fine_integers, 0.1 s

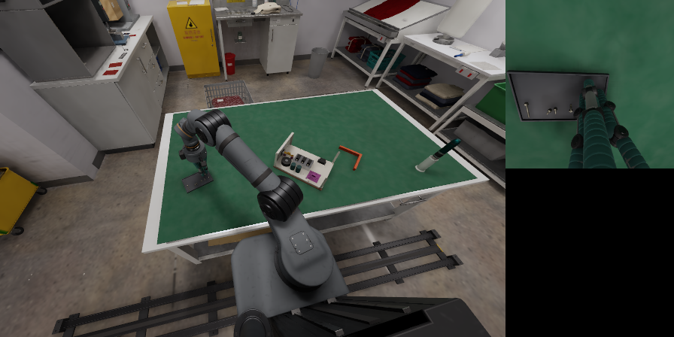R 596 298 20, -1 0 -100, 91 -42 -1, 13. Base. Camera 12 153 771, 58 -13 -80, -22 -98 0
59564,29759,1963,-26396,-16970,132,1291,0,0,0

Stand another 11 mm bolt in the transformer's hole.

59609,29739,1751,-26397,-16970,119,1295,0,-5,0
